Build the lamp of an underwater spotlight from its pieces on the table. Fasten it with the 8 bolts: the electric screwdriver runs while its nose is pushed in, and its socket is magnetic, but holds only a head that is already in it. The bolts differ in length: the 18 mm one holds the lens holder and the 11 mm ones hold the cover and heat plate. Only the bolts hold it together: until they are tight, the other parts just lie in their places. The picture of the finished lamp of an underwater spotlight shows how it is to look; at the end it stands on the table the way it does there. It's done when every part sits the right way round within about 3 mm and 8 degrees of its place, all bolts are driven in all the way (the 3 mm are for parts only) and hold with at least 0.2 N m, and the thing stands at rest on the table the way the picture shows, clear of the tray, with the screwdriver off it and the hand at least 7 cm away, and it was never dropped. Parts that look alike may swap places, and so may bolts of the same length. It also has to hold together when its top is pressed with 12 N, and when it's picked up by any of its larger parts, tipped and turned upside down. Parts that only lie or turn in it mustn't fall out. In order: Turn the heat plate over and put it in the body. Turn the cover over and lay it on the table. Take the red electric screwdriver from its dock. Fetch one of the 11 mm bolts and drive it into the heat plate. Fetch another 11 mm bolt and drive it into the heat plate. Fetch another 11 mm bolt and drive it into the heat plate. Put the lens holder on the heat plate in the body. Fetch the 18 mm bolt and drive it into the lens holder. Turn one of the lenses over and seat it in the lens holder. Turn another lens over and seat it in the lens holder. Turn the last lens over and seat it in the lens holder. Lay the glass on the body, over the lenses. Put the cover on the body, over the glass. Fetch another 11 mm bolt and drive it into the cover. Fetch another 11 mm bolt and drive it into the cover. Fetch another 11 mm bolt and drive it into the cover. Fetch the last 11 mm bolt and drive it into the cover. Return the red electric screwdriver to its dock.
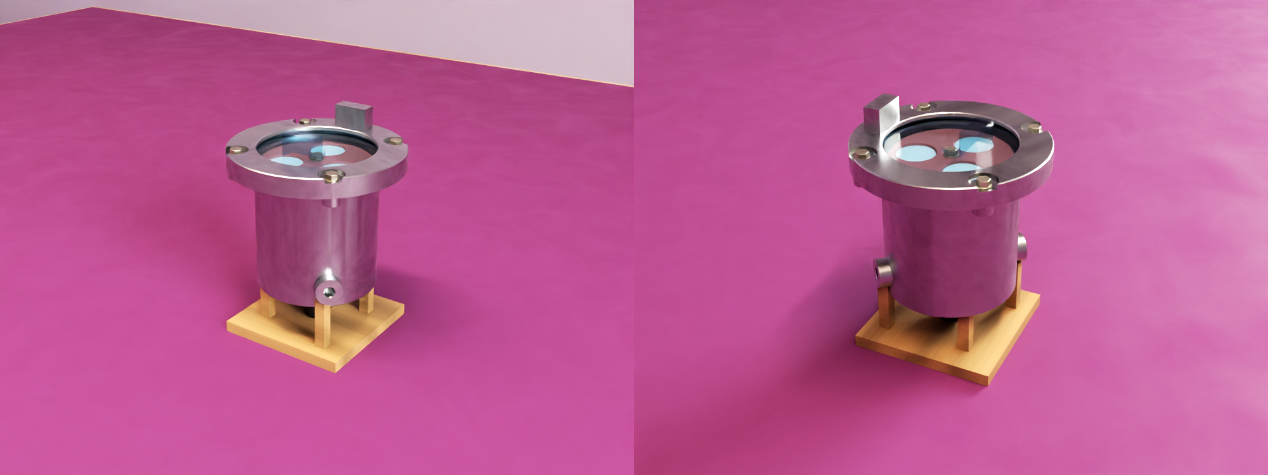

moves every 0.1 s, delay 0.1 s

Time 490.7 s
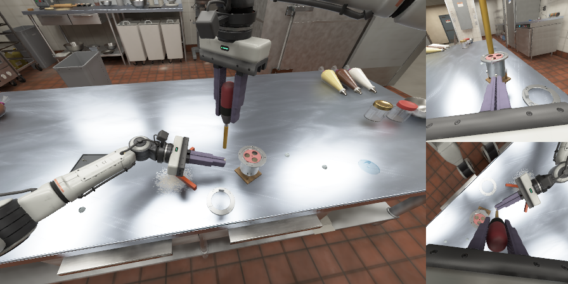C544 R508561339498600501424498565036e569504298 L508608339597525496497498400002e398580280 E500545

R501511500
R501519499
R501524498
R502522499
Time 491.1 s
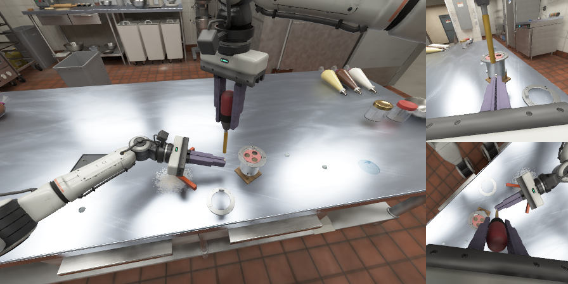C544 R508567339498600501424498565036e571506299 L508608339597525496497498400002e398580280 E500545

R502516500
R501509500
R500504500 L500499500
R499502500
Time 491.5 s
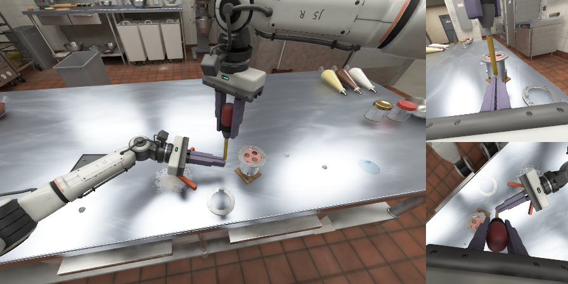C544 R509574339498600501424498565036e572510300 L508608339597525496497498400002e398580280 E500545

R500501500
R500501500
hold
hold
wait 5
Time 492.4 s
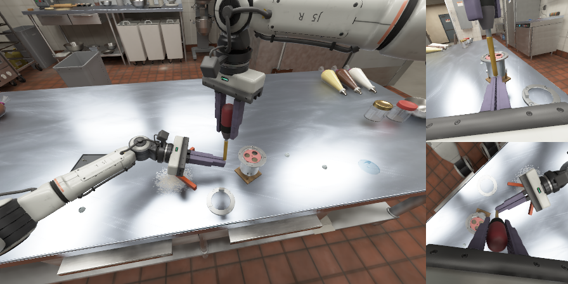C544 R509575339498600501424498565036e572510300 L508608339597525496497498400002e398580280 E500545

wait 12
R501501499
R502501499
hold
R501501499499505500500
